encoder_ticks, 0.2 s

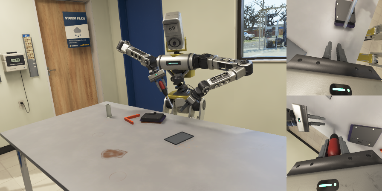R joints 124 22 -117 114 125 -46 45, 345 26 242, -6 40 -92, 47 -80 -38, 30. L joints 69 73 -93 121 109 -42 -55, 353 159 113, 6 -69 -72, -100 -9 0, 17. Torso joints 394. Base. Camera 1635 713 549, -81 -54 -23, -53 84 -9
3455,2298,717,3346,3475,1529,2560,30,2839,2880,991,3424,3284,1574,1426,17,394,0,0,2048

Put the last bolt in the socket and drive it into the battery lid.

3535,2260,693,3406,3468,1477,2638,0,2913,2866,996,3410,3188,1424,1535,20,394,0,0,2048
